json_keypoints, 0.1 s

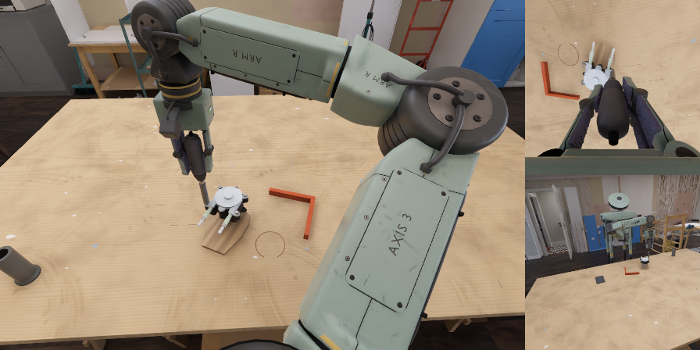R 643 113 217, 0 0 -100, 14 99 0, 31. Base. Camera 239 -3 556, 73 -3 -68, -4 -100 0
{"arm": {"points": [643.4, 112.4, 336.9, 639.5, 87.3, 216.9, 646.6, 137.8, 216.9]}, "base": [0.0, 0.0, 0.000]}

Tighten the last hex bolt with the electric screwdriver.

{"arm": {"points": [644.6, 111.9, 338.9, 641.6, 95.3, 218.8, 646.4, 129.8, 219.0]}}
